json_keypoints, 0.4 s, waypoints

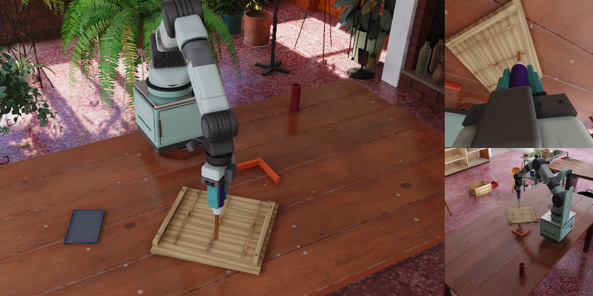R 555 -145 184, 0 -1 -100, 55 -83 1, 35. Camera 1553 -698 1068, -73 42 -54, 48 88 2
{"arm": {"points": [555.2, -144.5, 304.2, 539.6, -122.4, 184.0, 570.3, -168.6, 184.3]}}

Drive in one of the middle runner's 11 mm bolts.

{"arm": {"points": [551.9, -148.0, 303.8, 539.0, -130.3, 183.7, 564.2, -168.1, 184.0]}}
